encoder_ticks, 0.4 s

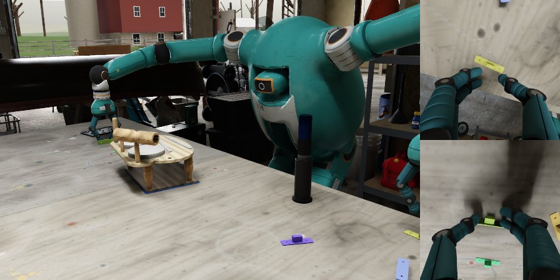R joints 80 78 -65 72 -88 77 8, 556 -463 23, 0 0 -100, -100 -8 0, 34, tips 0 -26 146, 12 25 147, -12 25 147. L joints 73 112 -81 87 -67 61 -83, 375 624 60, 0 0 -100, 30 -95 0, 28, tips 0 23 145, 12 -22 147, -12 -22 147. Torso joints 405. Base. Camera 1090 890 383, -59 -77 -26, -79 61 -3
2961,2935,1304,2870,1051,2926,2144,34,0,-26,146,12,25,147,-12,25,147,2880,3324,1123,3043,1290,2743,1098,28,0,23,145,12,-22,147,-12,-22,147,405,0,0,2048

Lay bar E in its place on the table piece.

2974,2930,1283,2883,1054,2920,2165,34,0,-26,146,12,24,147,-12,24,147,2879,3322,1121,3042,1289,2742,1098,28,0,23,145,12,-22,146,-12,-22,146,406,0,0,2048
